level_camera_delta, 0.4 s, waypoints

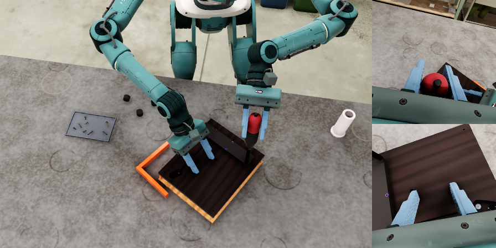R 53 1004 510, 44 78 -45, -71 0 -70, 56. L 175 823 498, -12 51 -85, -99 4 16, 33. Base. Camera 1830, 0 84 54, 100 0 0

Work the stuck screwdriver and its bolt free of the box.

R498519502503499503501 L491502498501500500477 B500500500
